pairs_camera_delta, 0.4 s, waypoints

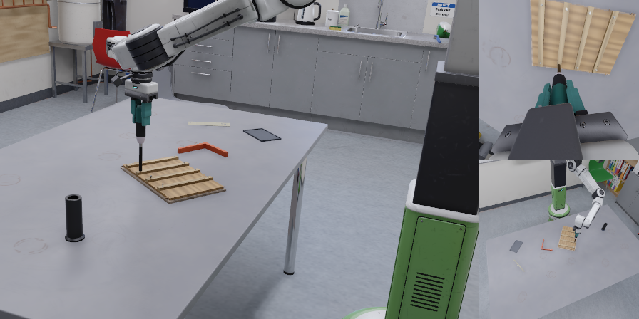R -304 -122 1723, -6 94 34, 81 25 -53, 30. Base. Camera 682, 7 -94 -34

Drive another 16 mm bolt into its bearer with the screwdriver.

position x=+1 y=+0 z=-2 rotation rx=+0.8 ry=-0.2 rz=+0.6 grip=-30
